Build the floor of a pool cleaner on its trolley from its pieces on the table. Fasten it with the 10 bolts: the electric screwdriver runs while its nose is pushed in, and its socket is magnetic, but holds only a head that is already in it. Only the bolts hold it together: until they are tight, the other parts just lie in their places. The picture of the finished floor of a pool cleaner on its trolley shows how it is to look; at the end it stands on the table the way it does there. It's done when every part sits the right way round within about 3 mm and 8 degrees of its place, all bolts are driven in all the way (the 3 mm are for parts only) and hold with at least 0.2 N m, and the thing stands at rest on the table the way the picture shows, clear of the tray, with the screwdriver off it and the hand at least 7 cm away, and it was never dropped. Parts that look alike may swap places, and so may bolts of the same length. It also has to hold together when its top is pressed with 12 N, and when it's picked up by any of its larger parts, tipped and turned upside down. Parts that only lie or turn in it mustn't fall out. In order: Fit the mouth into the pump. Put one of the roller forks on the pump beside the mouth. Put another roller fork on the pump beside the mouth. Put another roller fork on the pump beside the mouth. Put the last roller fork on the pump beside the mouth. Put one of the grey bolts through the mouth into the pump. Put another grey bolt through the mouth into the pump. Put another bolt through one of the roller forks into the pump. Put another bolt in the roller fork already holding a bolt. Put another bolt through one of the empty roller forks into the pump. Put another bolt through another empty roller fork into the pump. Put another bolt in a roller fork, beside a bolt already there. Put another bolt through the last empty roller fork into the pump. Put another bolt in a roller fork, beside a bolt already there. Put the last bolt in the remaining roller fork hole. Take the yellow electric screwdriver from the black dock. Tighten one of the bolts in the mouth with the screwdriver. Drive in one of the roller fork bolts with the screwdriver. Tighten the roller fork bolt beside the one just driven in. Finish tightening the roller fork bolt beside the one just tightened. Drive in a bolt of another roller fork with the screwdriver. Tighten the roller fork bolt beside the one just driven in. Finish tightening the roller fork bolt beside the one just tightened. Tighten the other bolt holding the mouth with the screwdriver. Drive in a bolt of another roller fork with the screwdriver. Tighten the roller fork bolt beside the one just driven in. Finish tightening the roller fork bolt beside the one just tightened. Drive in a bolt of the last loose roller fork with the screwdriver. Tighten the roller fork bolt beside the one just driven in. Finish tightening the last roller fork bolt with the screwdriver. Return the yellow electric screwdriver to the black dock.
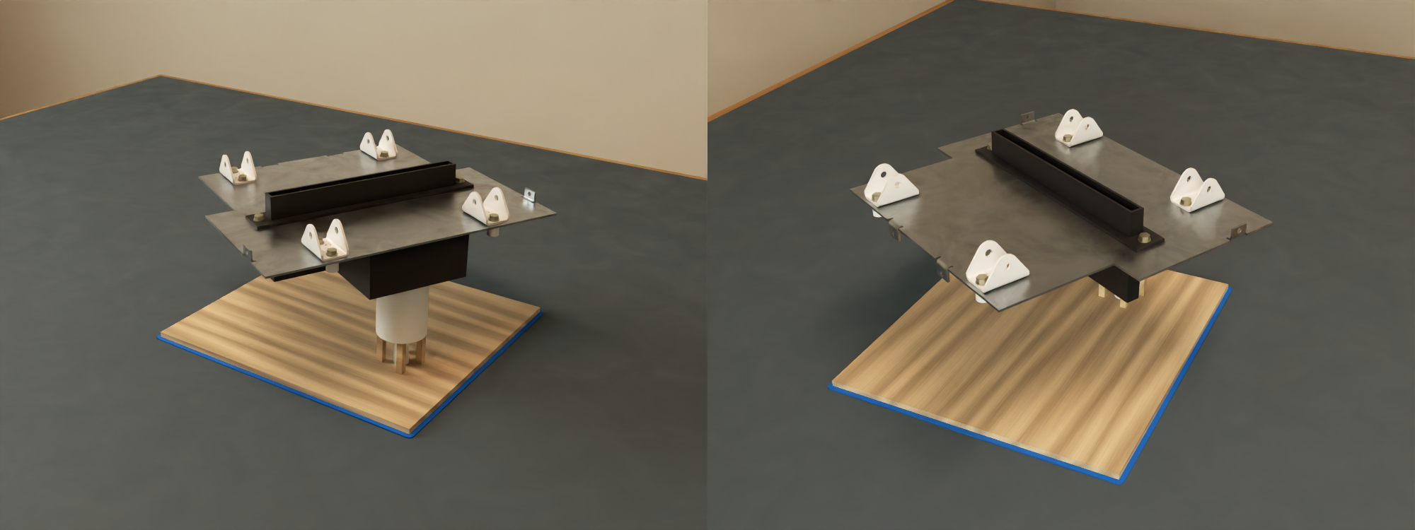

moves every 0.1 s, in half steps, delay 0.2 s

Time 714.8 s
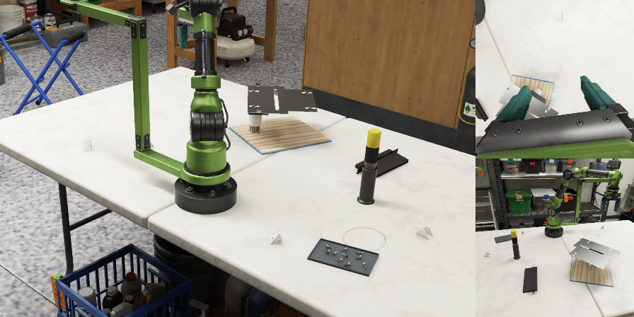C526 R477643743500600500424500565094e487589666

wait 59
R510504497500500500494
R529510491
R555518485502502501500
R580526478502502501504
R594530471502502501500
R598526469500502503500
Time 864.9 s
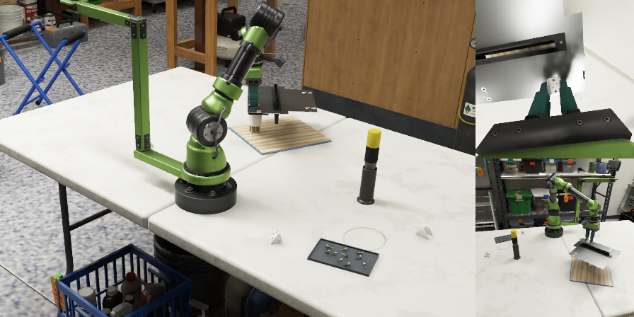C526 R525682735506600503501503400022e528597660

hold
R502502497
R504502498
R503502500
hold
R502502501
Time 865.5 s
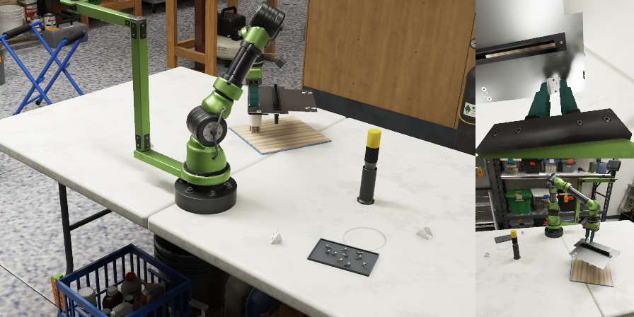C526 R525682735506600503501503400022e528597660

hold
R500502500
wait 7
R500502500500500500515
R500502500500500500512
hold
hold
hold
hold
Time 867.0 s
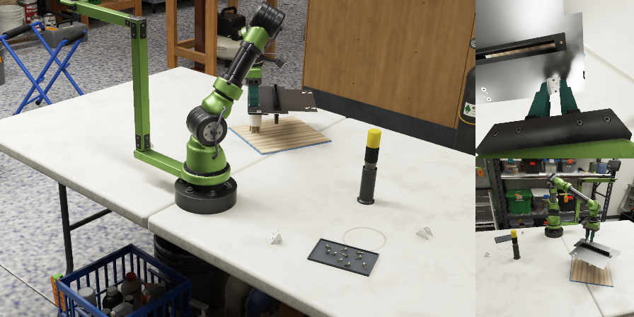C526 R525682735506600503501503400033e528597661

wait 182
R500498500
R501482498
R503462495500502500518
R513448475500508500500
R527444453499518502500
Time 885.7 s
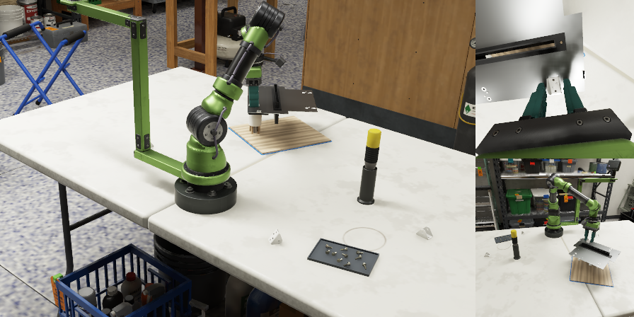C526 R525680734506600503500503400034e526596659

R537448431499526502500
R542452417499528502500
R544460411499530502500
R544468408499532502500e382470472
R542478407499532502500
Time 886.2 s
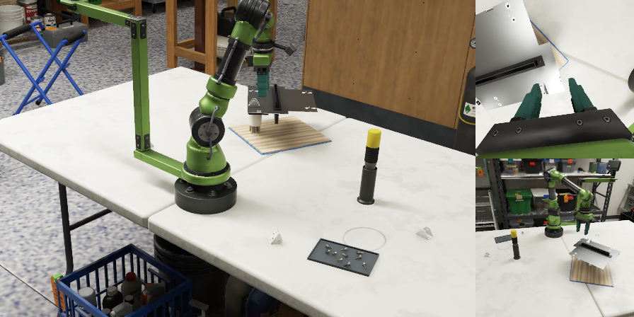C526 R535665716506600502478503403052e511586643

R540482403500530500500e390492505
R539490397499530502500
R537492394499530502500
R541496391499532502500e465502490
R538498395499532502500
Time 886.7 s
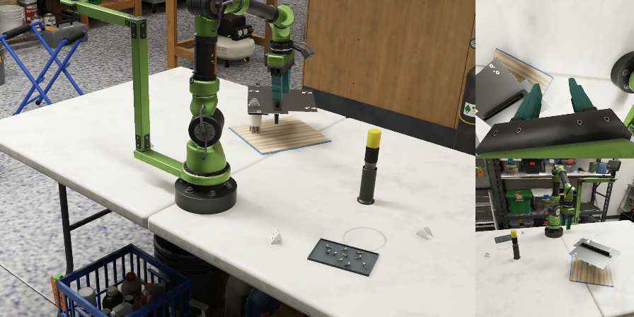C526 R546661690505600500451502413052e485584642

R536502395499530502500
R534502394497530500500e494500491
R528502395498530499500
R523502396500532500500e501500488
R514502394499532502500
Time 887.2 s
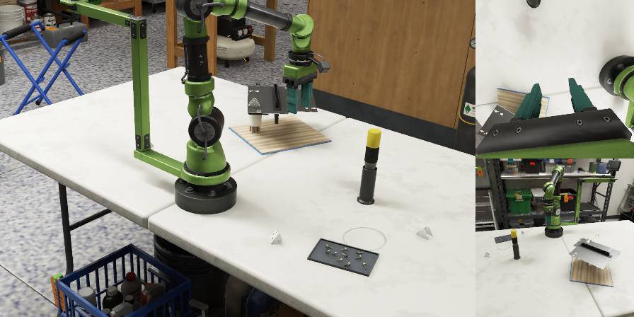C526 R556661662504600499428502430052e482584640

R503502396499530502500
R494500395499530502500e491500489
R488498393499530502500
R481498393499530502500e490502486
R478500390500532500500
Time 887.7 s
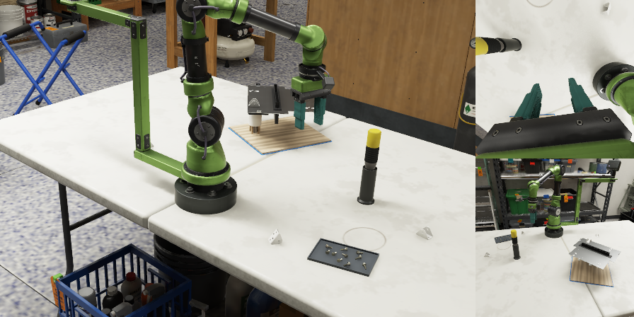C526 R557661634502600499412501453052e480584638

R477504395500530500500
R477508398499530502500e507500490
R475520408499530502500
R475532418499532502500e517498487
R472550429499532502500
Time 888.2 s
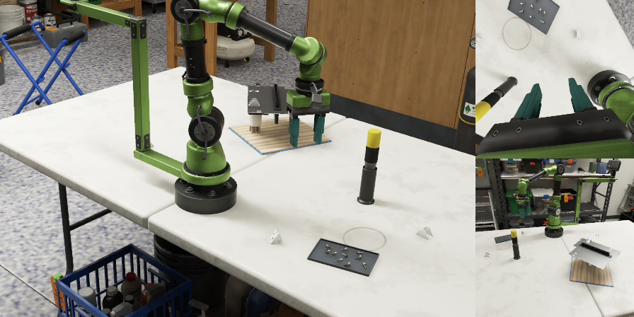C526 R552662608501600499402501478052e481584635

R472566443500530500500
R469580453500530500500
R469590461500532500500
R470596466500530500500
R472594467500528500500
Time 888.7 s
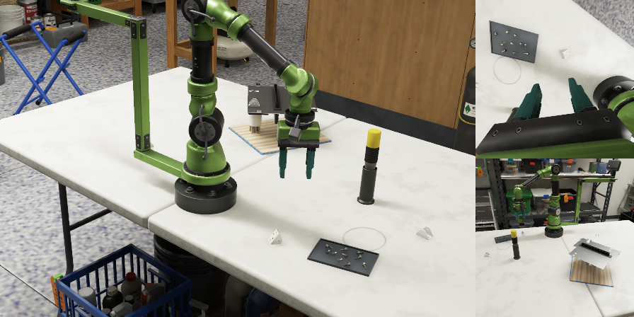C526 R544682591500600499400500510052e492584633

R479580475500522500500e587512491
R487564483500514500500
R495542494
R497522498
hold
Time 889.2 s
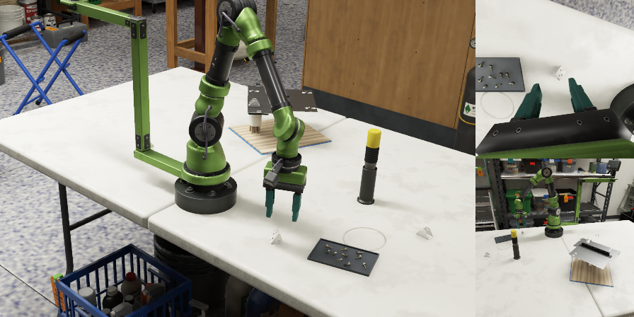C526 R539701585499600500404499527052e512587630

R502502501
R502500501
hold
hold
hold
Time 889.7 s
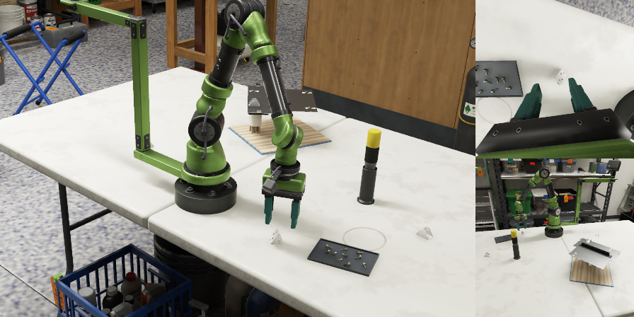C526 R539702585500600500404500526052e513587630

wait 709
R500500500500500500488
R503500500497510505500
R504502501492522511500
R506504502490532517500
R508504503491540523500
R508502503490546525500
R508502503487546525500
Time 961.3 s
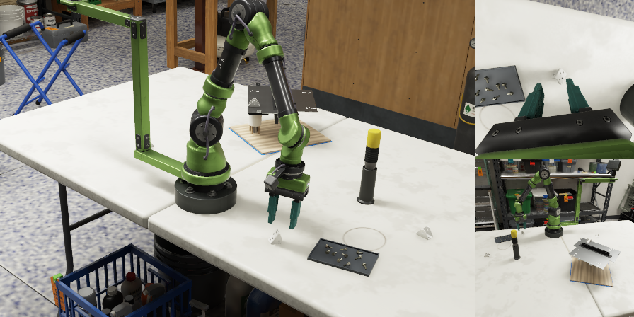C526 R540703585490599495410493543040e520589634

R507504505484544523500
R507506505481542523500
R508506503479542522500
R508506503475542521500e563550543
R508506503473542520500
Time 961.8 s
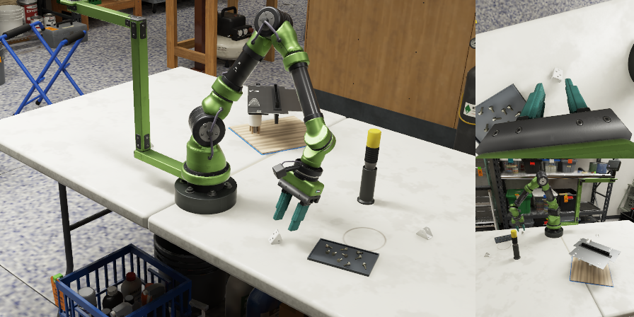C526 R542704586465593490438485577040e536598643

R508506503473540520500
R502508501477534518500
R497512500481526516500
R493514500490516510500
R491514499
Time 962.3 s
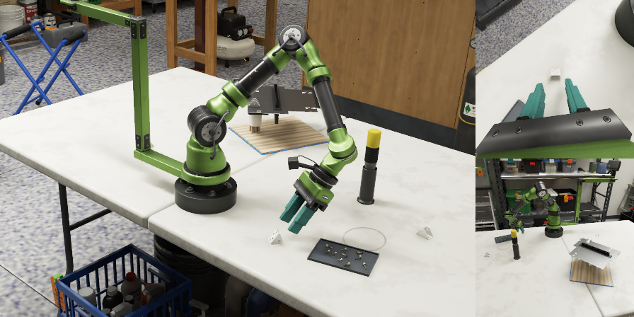C526 R543706587443581485473499596040e549612651

R492510497
hold
R500500500
hold
hold
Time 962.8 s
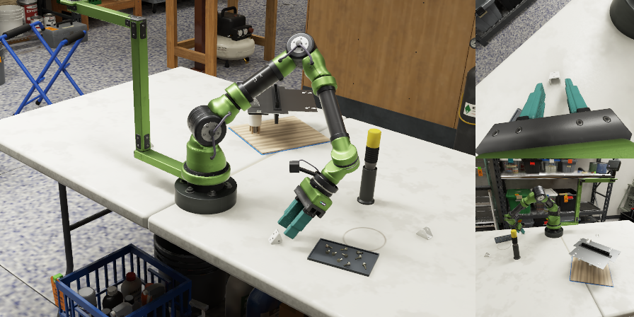C526 R541708587442580486475499597040e551614651

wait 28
R497506500
R491512499500502500500
R488516496500504500500
R488518496500506500500e511516498
R490516497
R491512499
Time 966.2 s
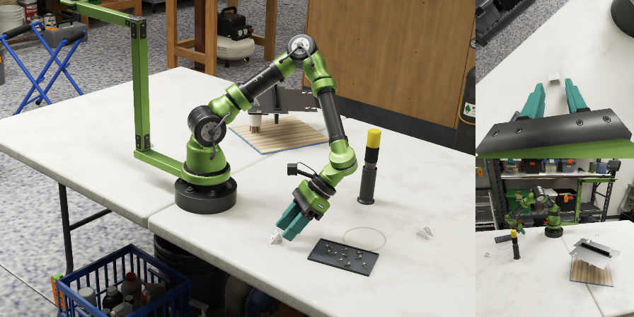C526 R539711586441580487478499598040e553616650

R496508499500502500500
hold
R500500500
R500498500500500500460
hold
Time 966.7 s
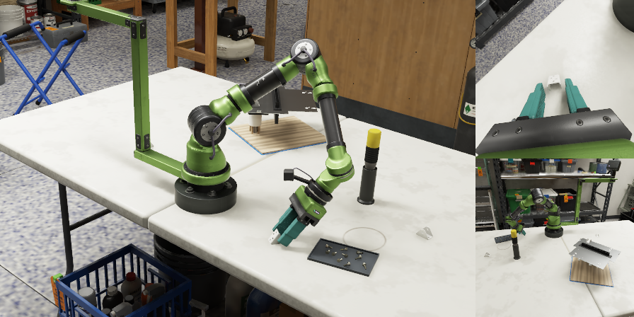C526 R538713586441580488479499598040e554617650

R500500500
hold
hold
hold
hold
hold
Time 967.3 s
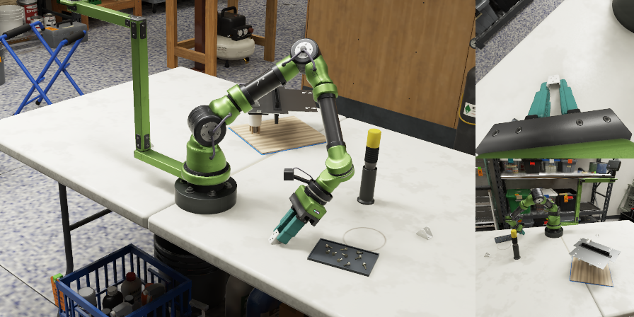C526 R538713586441580488479499598021e554617650

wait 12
Re496490492
Re490482483
R500498500e486476478
R500482500
R500460503498500499500
R509436509501500491500
R517418517504502483500
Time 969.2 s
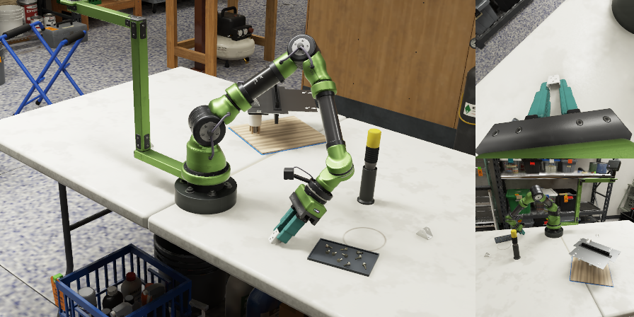C526 R538710586441580488479500598021e549611647

R524408525505502476500
R528404530504504473500
R528404533505504472500
R528406533507504470500
R526424533504502473500
